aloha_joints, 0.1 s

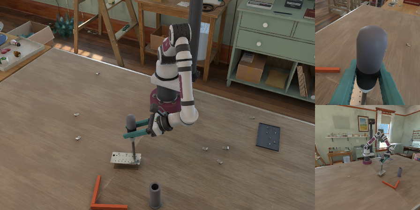R joints -36 40 105 -90 93 -63, 399 27 943, 30 -85 -43, -94 -34 1, 34. Camera 989 457 1718, -66 -34 -67, -45 89 -1
[-0.620, 0.702, 1.830, -1.576, 1.628, -1.097, 0.42]

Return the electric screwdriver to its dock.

[-0.620, 0.701, 1.832, -1.572, 1.620, -1.089, 0.00]
